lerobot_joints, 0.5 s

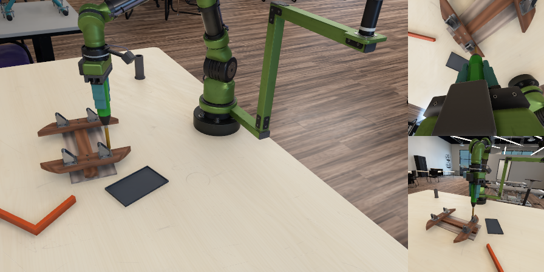R joints -29 17 -25 95 -16 84 8, 406 62 208, 0 1 -100, -50 -87 -1, 33. Camera 602 977 674, -42 -74 -54, -88 47 3
{"j1.pos": -28.6, "j2.pos": 17.1, "j3.pos": -24.9, "j4.pos": 94.5, "j5.pos": -16.1, "j6.pos": 83.6, "j7.pos": 7.8, "grip.pos": 36}

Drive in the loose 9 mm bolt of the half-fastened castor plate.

{"j1.pos": -28.7, "j2.pos": 17.4, "j3.pos": -24.8, "j4.pos": 95.7, "j5.pos": -15.3, "j6.pos": 81.6, "j7.pos": 8.5, "grip.pos": 0}
